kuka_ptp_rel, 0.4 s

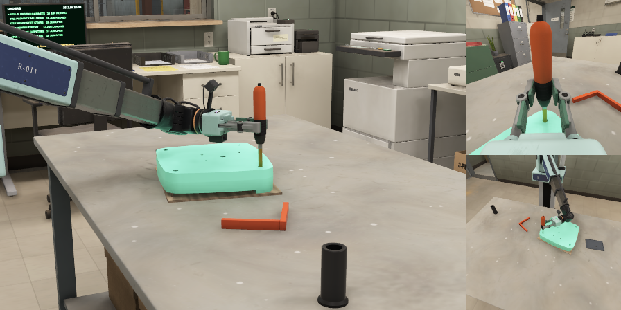R joints -32 70 125 125 -94 -84 -69, 758 168 164, 62 -78 1, -78 -62 -1, 30. Torso joints 675. Base. Camera 43 -1250 473, 40 88 -23, 91 -42 -1

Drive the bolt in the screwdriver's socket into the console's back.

GRIP(19.8)
